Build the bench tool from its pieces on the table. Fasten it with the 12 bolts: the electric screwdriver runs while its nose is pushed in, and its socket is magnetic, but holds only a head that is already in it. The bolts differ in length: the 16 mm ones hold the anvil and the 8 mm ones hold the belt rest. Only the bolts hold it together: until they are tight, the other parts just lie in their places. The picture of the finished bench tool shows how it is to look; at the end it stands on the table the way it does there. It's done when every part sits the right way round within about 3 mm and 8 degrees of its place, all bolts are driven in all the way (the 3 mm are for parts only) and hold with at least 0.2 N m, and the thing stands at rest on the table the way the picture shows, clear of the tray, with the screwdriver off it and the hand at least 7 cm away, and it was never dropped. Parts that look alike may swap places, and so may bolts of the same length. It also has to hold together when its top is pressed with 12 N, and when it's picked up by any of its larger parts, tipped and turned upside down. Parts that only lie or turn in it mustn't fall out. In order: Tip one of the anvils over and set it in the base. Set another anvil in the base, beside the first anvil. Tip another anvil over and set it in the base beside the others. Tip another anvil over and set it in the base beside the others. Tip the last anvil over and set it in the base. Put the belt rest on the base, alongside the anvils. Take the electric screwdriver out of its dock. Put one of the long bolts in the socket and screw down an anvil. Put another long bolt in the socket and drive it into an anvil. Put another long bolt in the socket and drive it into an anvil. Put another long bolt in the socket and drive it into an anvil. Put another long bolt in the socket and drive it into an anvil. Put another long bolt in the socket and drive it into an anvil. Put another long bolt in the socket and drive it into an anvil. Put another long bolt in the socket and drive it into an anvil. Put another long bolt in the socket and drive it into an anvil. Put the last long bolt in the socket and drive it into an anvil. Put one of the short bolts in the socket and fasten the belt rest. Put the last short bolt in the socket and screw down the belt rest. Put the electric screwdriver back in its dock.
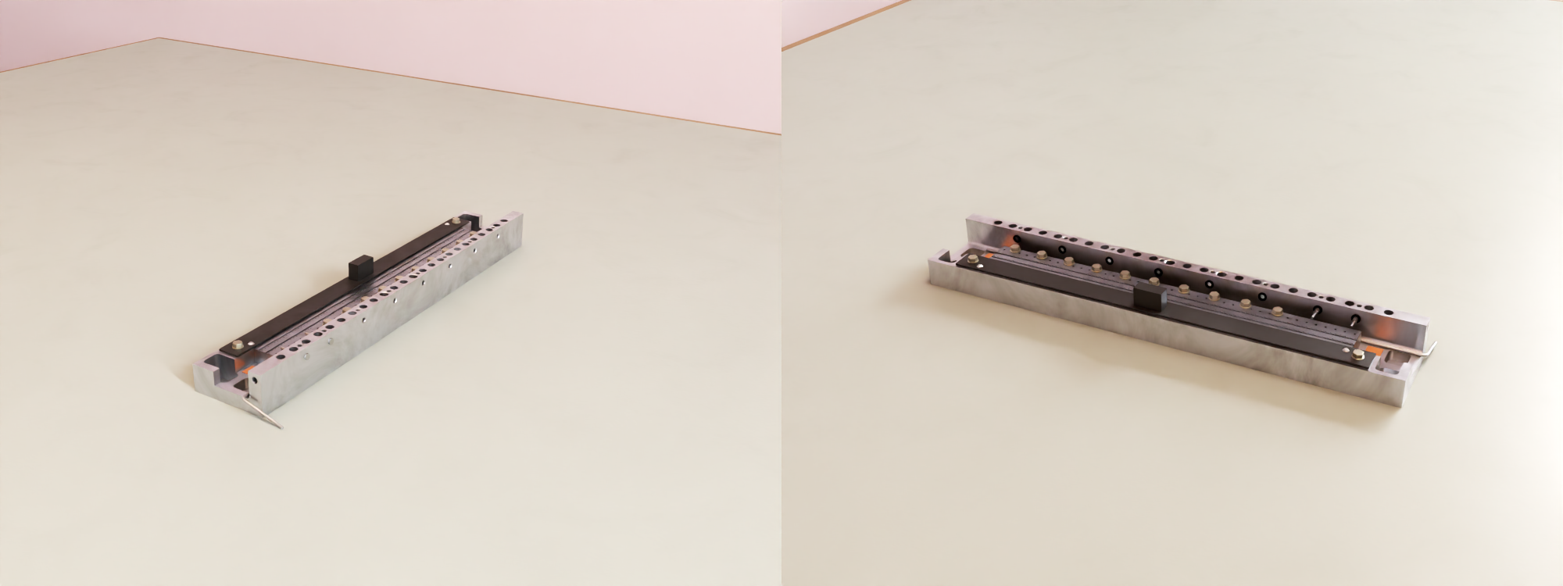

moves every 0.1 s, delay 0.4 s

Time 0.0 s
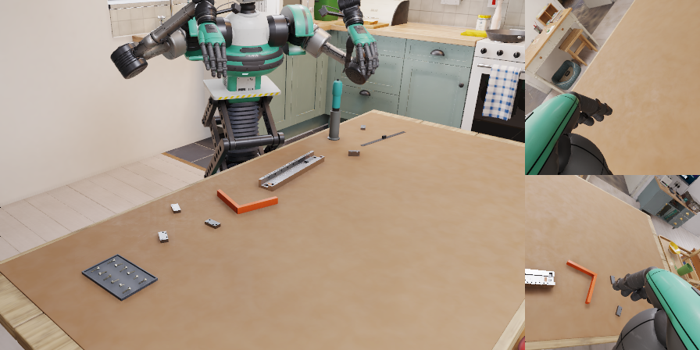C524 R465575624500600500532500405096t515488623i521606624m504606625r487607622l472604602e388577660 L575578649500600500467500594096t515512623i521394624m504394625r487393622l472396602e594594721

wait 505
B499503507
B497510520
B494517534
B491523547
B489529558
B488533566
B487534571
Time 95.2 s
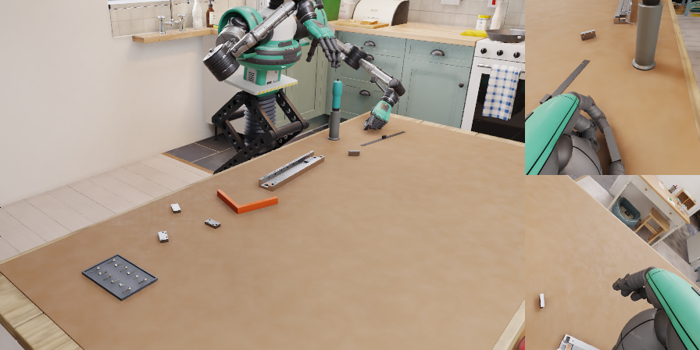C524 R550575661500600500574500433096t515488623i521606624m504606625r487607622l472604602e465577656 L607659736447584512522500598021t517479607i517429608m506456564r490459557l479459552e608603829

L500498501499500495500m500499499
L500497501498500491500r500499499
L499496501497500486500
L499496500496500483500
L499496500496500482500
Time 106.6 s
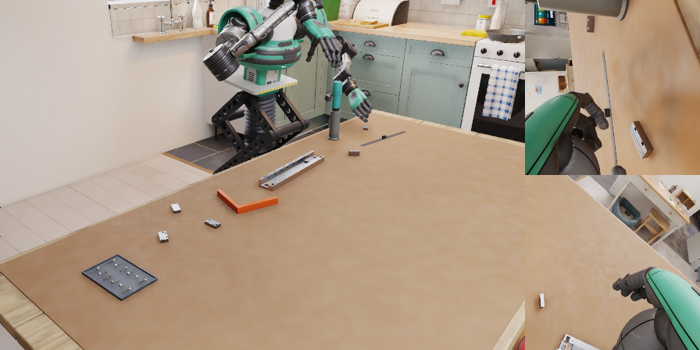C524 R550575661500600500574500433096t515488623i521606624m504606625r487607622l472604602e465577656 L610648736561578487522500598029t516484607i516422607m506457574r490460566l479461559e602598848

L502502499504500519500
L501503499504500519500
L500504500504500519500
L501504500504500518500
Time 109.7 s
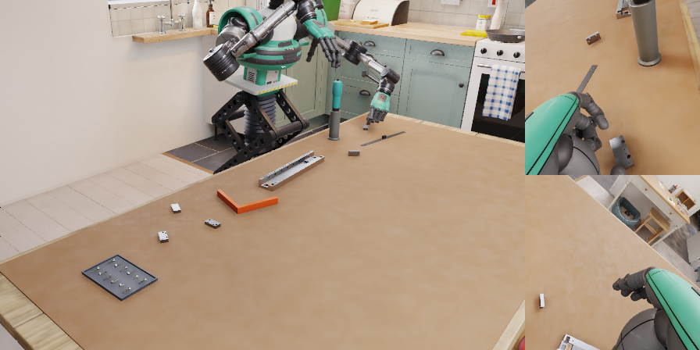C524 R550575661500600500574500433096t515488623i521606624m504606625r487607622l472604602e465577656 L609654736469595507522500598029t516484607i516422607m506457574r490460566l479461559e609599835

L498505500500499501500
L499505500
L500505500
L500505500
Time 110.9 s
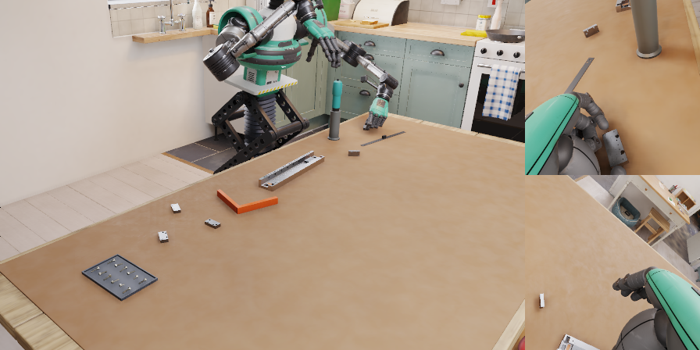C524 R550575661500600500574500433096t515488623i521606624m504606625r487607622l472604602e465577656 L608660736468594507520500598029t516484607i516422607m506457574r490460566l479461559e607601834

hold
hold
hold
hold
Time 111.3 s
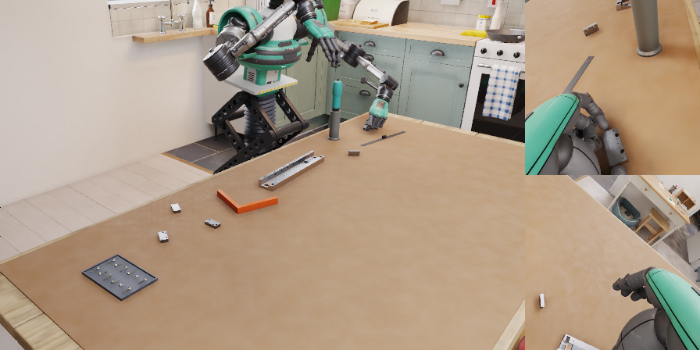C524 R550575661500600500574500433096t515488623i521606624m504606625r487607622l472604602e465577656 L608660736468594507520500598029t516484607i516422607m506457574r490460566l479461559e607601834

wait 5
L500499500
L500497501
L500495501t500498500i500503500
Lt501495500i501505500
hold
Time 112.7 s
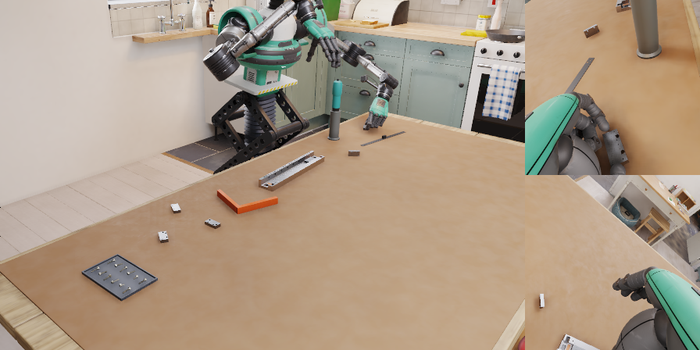C524 R550575661500600500574500433096t515488623i521606624m504606625r487607622l472604602e465577656 L608659736468594507520500598022t517479607i517427607m506457574r490460566l479461559e607601835

Lt500498499m500500497r500500497l500500498
hold
Lt501495499i501505499m500500497r500500497l500500498
Li501506498m500500497r500500497l500499498
Lt500494498i501507498m500500497
Lt500493498i501508498m500500497r499499498l500499498
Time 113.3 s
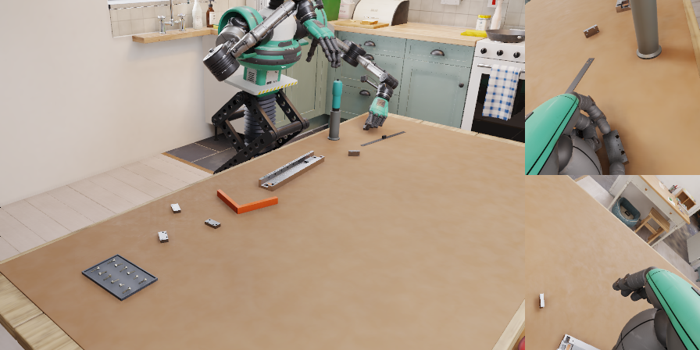C524 R550575661500600500574500433096t515488623i521606624m504606625r487607622l472604602e465577656 L608659736468594507520500598021t516479607i517429607m506457572r490460564l479461558e608601835

Lr499499498l500499498
Lt500492497i501509497m500499498r500499498l500499498
Lt500491497m500499498r500499498l500499498
Li502510496m500499498r500499498l500499498
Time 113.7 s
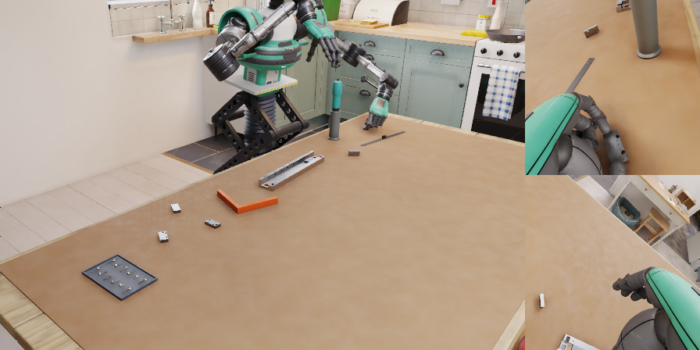C524 R550575661500600500574500433096t515488623i521606624m504606625r487607622l472604602e465577656 L608659736468594507520500598021t517479607i517429608m506457568r490460561l479460555e608601835

Lt501490497i502511496m500500498r500499498l500499498
Lm500500498r500499498
Lt500490497
hold
Ll500500499
hold
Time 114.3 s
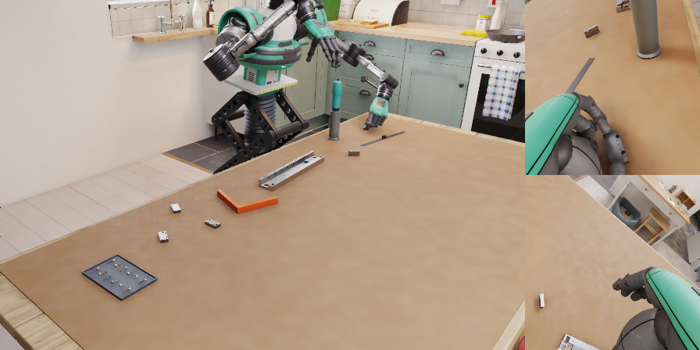C524 R550575661500600500574500433096t515488623i521606624m504606625r487607622l472604602e465577656 L608659736468594507520500598022t517479607i517429608m506455563r490458557l478458552e608601835

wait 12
L499494500
L499484500
L500470500
L500459500
L500452500
L499450501500500500500
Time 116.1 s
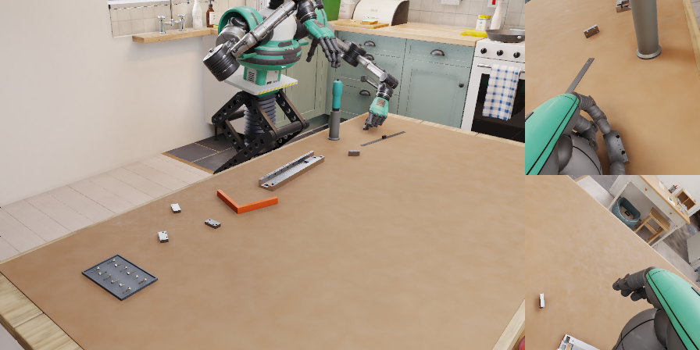C524 R550575661500600500574500433096t515488623i521606624m504606625r487607622l472604602e465577656 L608657736468594507520500598022t516479607i517429608m506455563r490457556l478458551e608600835

L500449501
L500449500
L500449499
L501449500
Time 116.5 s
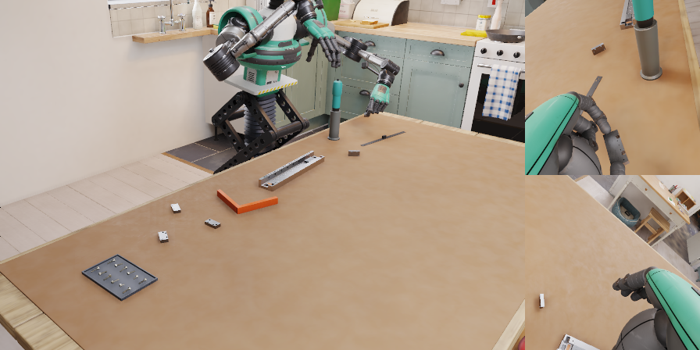C524 R550575661500600500574500433096t515488623i521606624m504606625r487607622l472604602e465577656 L608639736468595506520500598022t516479607i517429608m506455563r490457556l478458551e611593837

L501450501e508486493
L500450499
L501450499
L501452499
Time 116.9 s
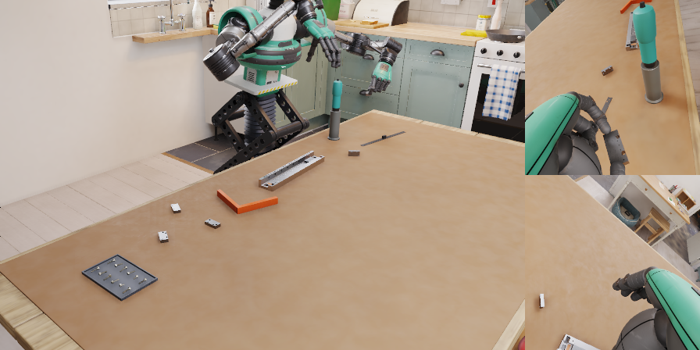C524 R550575661500600500574500433096t515488623i521606624m504606625r487607622l472604602e465577656 L608617736468595506520500598022t516479607i517429608m506455563r490457556l478458551e613588836

L500459500
L499469500
L499481501
L499492501
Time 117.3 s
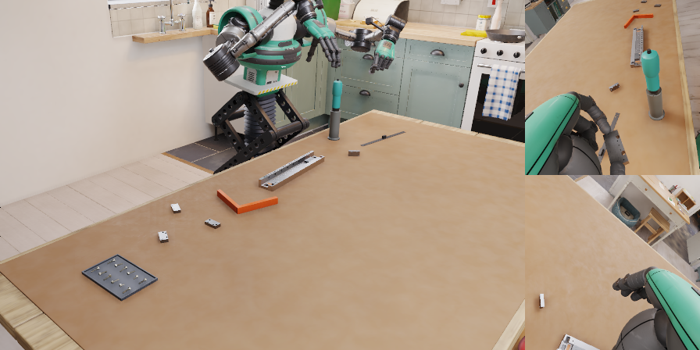C524 R550575661500600500574500433096t515488623i521606624m504606625r487607622l472604602e465577656 L608596736468595506520500598022t516479607i517429608m506455563r490457556l478458551e617583831

hold
L500500500
hold
hold
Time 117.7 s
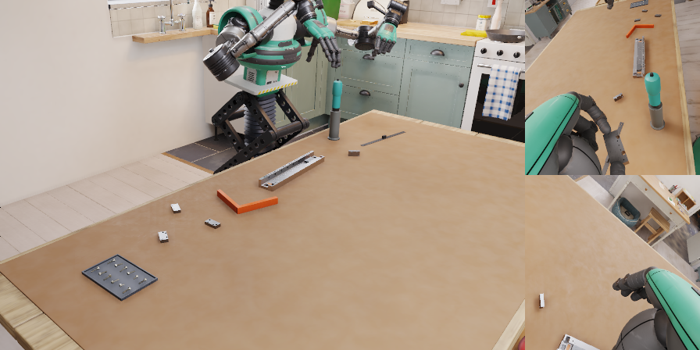C524 R550575661500600500574500433096t515488623i521606624m504606625r487607622l472604602e465577656 L608584736468595506520500598022t516479607i517429608m506455563r490457556l478458551e619581828

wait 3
B500497500
B501491500
B502484500
B503478500
B503472500
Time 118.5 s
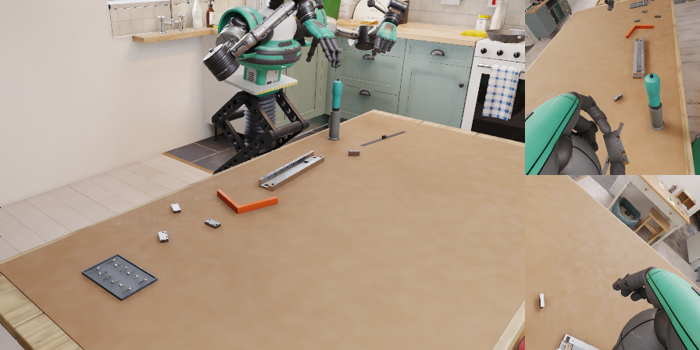C524 R550575661500600500574500433096t515488623i521606624m504606625r487607622l472604602e465577655 L608584736468594506520500598022t516479607i517429608m506455563r490457556l478458551e618581827

B504465500
B505459501
B505454501
B506449500
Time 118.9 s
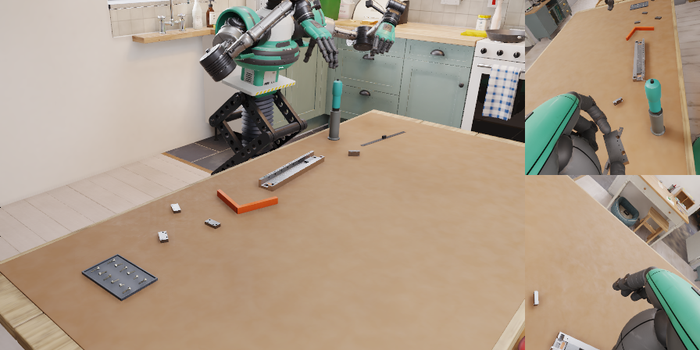C524 R545575655500600499574500433096t515488623i521606624m504606625r487607622l472604602e460577648 L604584730468594506520500598022t516479607i517429608m506455563r490457556l478458551e613581820

B506445500
B507441500
B507437500
B508434501
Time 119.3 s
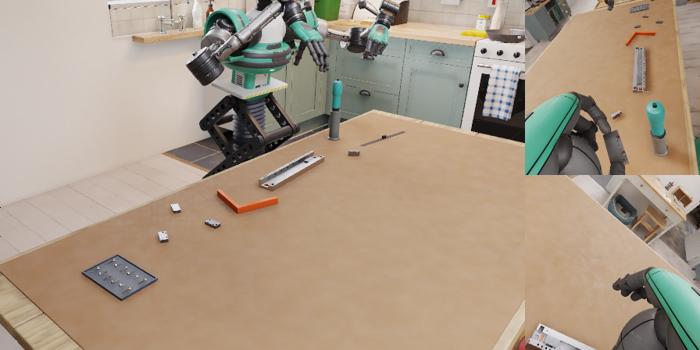C524 R535575640500600500574500433096t515488623i521606624m504606625r487607622l472604602e448577632 L593584715468594506520500598022t516479607i517429608m506455563r490457556l478458551e602581804

B508433501
Lt501490496 B508432500
B507431500
B508431501
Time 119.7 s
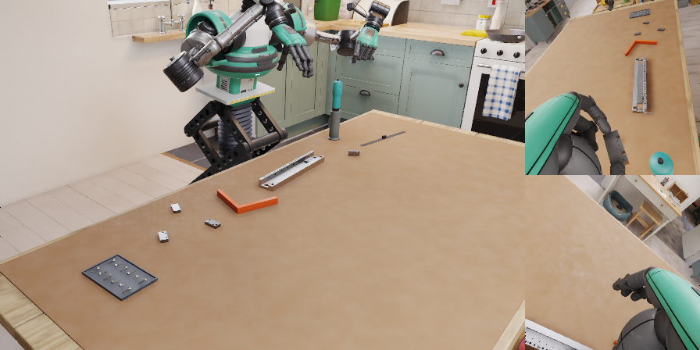C524 R517575615500600500574500433096t515488623i521606624m504606625r487607622l472604602e433577609 L576584690468594506520500598022t516479607i517429608m506455563r490457556l478458551e586581782

L499499500 B508432501
B508433500
B507435500
B507438501
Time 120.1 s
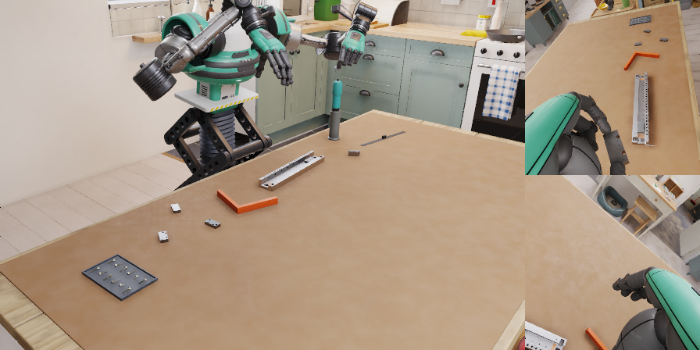C524 R500575591500600500574500433096t515488623i521606624m504606625r487607622l472604602e416577585 L558584666468594506519500598022t517479607i517429608m506455563r490457556l478458551e568581757

B507442501
B506446500
B505450500
B505455500
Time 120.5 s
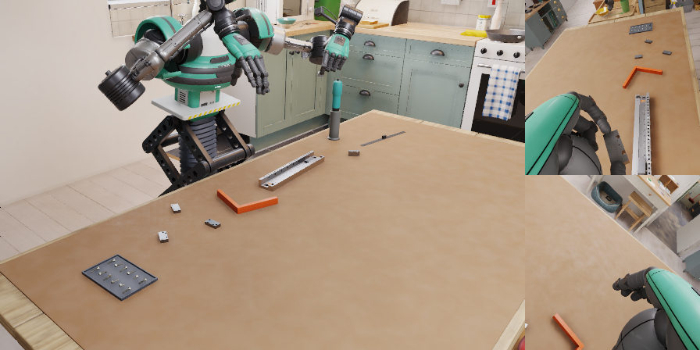C524 R486576570500600500575500433096t515488623i521606624m504606625r487607622l472604602e400577562 L544584645468594506519500598022t517479607i517429608m506455563r490457556l478458551e552581734

B505461500
B504467500
Lt500490496 B503473500
B502479500
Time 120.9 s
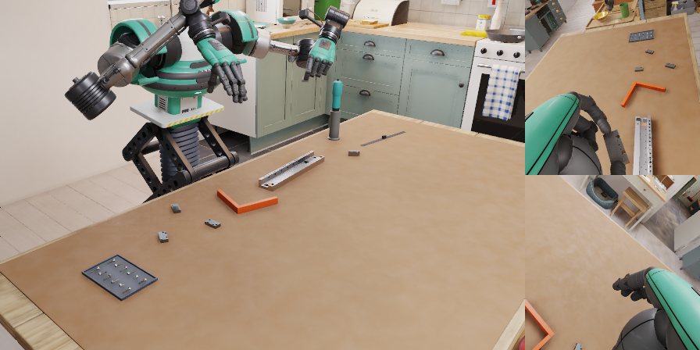C524 R471575549500600500575500433096t515488623i521606624m504606625r487607622l472604602e387577543 L529584624468595506519500598022t517479607i517429608m506455563r490457556l478458551e539581716

B502486500
B501493500
hold
hold
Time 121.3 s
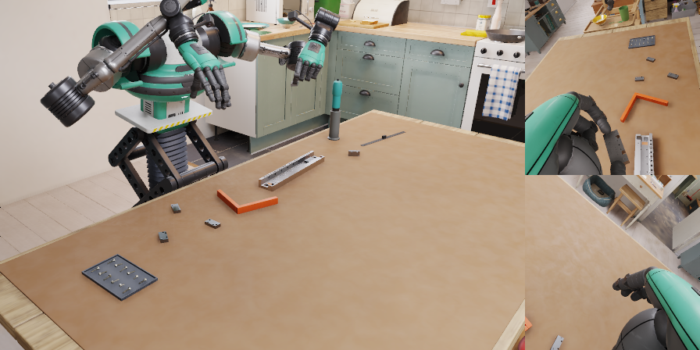C524 R464576539500600500575500433096t515488623i521606624m504606625r487607622l472604602e380577533 L522584614468594506519500598022t517479607i517429608m506455563r490457556l478458551e532581706

hold
hold
hold
hold
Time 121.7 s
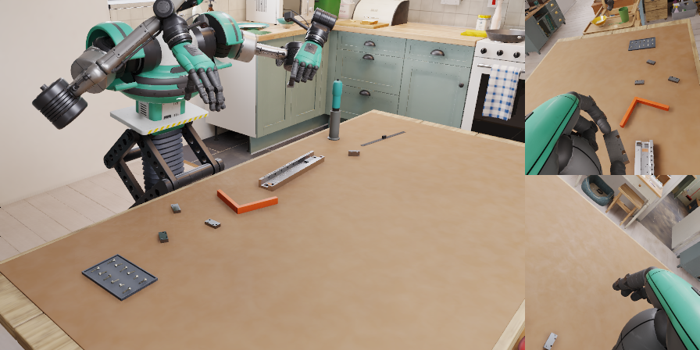C524 R463575538500600500575500433096t515488623i521606624m504606625r487607622l472604602e379577532 L521584613468594506519500598022t517479607i517429608m506455563r490457556l478458551e531581704

hold
hold
Lt499490497
hold
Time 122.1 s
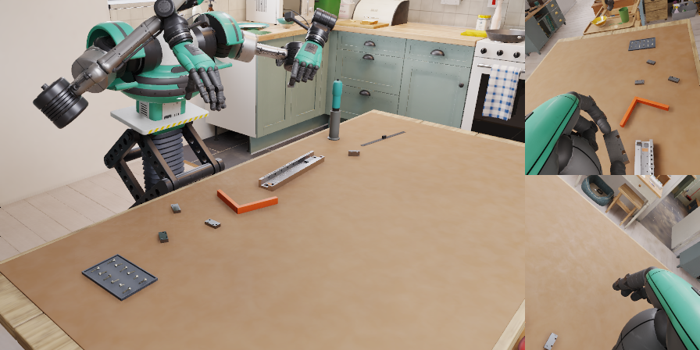C524 R463575538500600500575500433096t515488623i521606624m504606625r487607622l472604602e379577532 L521584613468594506519500598022t517479607i517429608m506455563r490457556l478458551e531581705

hold
hold
hold
Lt501490496
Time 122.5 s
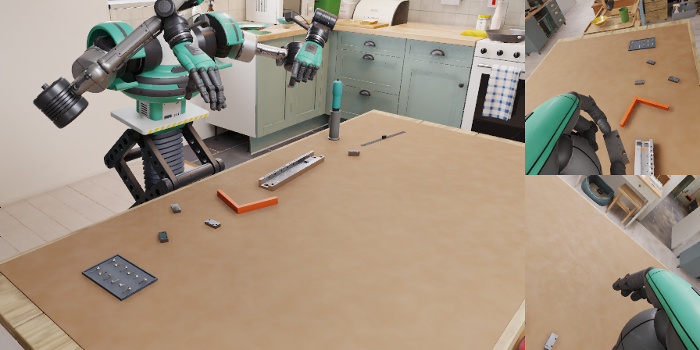C524 R463575538500600500575500433096t515488623i521606624m504606625r487607622l472604602e379577532 L521584613468594506519500598022t516479607i517429608m506455563r490457556l478458551e531581705

hold
hold
hold
L501503501500501500500
L502512503500502500500
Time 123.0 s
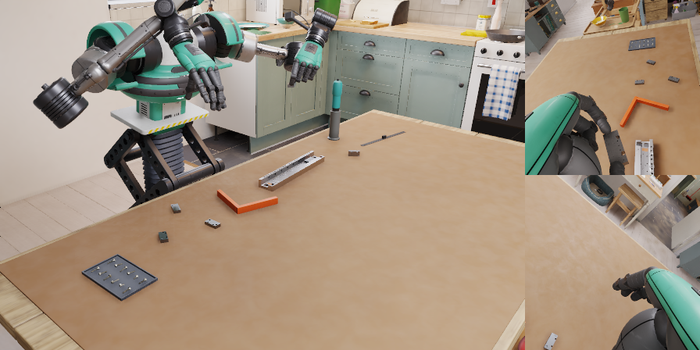C524 R463575538500600500575500433096t515488623i521606624m504606625r487607622l472604602e379577532 L521584613468594506519500598021t516479607i517429608m506455563r490457556l478458551e531581705

L504523506500504500500
L506534509500507500500
L509541511500508500500
L510544513500508500500
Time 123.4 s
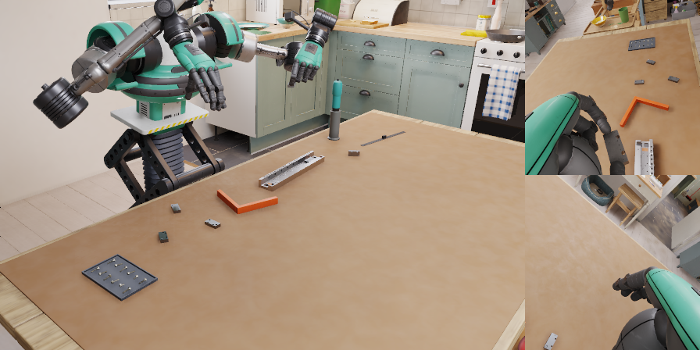C524 R463575538500600500575500433096t515488623i521606624m504606625r487607622l472604602e379577532 L522586613468594507521500598022t516479607i517429608m506455563r490457556l478458551e531581705

L510544514500509500500
L511544514500509500500
L510544514500508500500
L510545514500508499500
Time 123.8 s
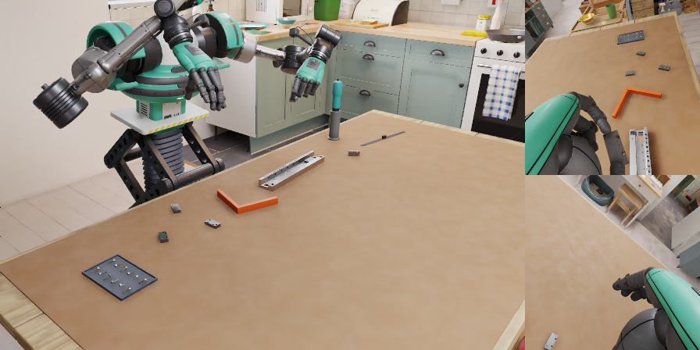C524 R463575538500600500575500433096t515488623i521606624m504606625r487607622l472604602e379577532 L525603618469594510531500595022t516479607i517429608m506455563r490457556l478458551e528586711

L510545514500509499500
L509543514500509500500e497507500
L508541513500509500500
L507540512500508499500
